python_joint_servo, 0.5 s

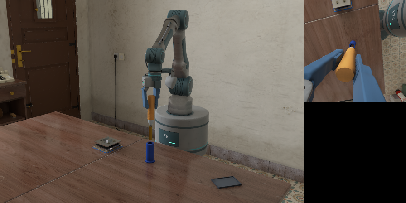R joints -13 10 111 0 59 -45, 469 102 1052, 0 -1 -100, -85 53 -1, 32. Torso joints 141. Base. Camera 1752 979 1505, -79 -55 -27, -57 82 1
arm.servo_j([-0.231, 0.170, 1.942, -0.008, 1.034, -0.779])
arm.gripper.move(0.032)
torso.move(0.141)
base.move(0.000, 0.000, 0.000)

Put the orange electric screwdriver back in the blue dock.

arm.servo_j([-0.233, 0.186, 1.950, -0.010, 1.012, -0.776])
arm.gripper.move(0.000)
